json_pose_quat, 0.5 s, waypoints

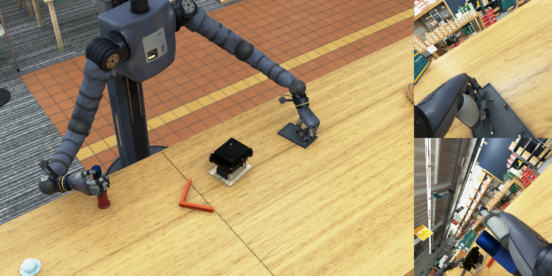R 345 -501 188, 32 93 17, 92 -35 18, 0, tips 64 95 80, 23 80 105, 5 84 111, -13 78 105, -32 69 91. L 711 273 10, 4 -19 -98, -97 24 -9, 2, tips 18 -35 106, 19 -59 108, 6 -43 74, -10 -40 66, -21 -39 60. Base. Camera 1391 -1172 1415, -48 56 -67, 76 64 -1
{"right": {"position": [0.345, -0.501, 0.188], "rotation": [0.385, -0.489, -0.419, -0.661], "gripper": 0.000, "thumb": [0.064, 0.095, 0.080], "index": [0.023, 0.080, 0.105], "middle": [0.005, 0.084, 0.111], "ring": [-0.013, 0.078, 0.105], "little": [-0.032, 0.069, 0.091]}, "left": {"position": [0.711, 0.273, 0.010], "rotation": [0.042, 0.609, -0.787, 0.089], "gripper": 0.002, "thumb": [0.018, -0.035, 0.106], "index": [0.019, -0.059, 0.108], "middle": [0.006, -0.043, 0.074], "ring": [-0.010, -0.040, 0.066], "little": [-0.021, -0.039, 0.060]}, "base": [0.000, 0.000, 0.000]}

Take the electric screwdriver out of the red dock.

{"right": {"position": [0.326, -0.477, 0.190], "rotation": [0.388, -0.488, -0.421, -0.659]}, "left": {"position": [0.711, 0.274, 0.010], "thumb": [0.018, -0.034, 0.106], "ring": [-0.010, -0.041, 0.066]}}
